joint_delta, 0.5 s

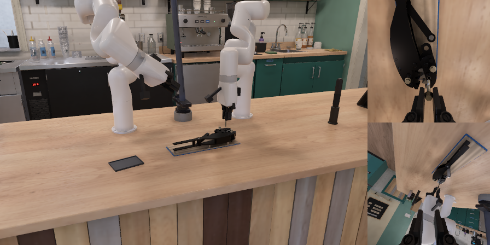R joints 55 -12 -58 124 43 76 37, 464 -193 1053, -10 78 -62, -84 -40 -37, 19. L joints 43 -10 -3 147 -1 43 135, 343 95 879, 0 0 -100, -100 -8 0, 13. Camera 1464 -474 1268, -90 29 -32, 31 95 -1

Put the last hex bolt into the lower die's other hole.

R404406529462287564567499 L500505501506500487501487
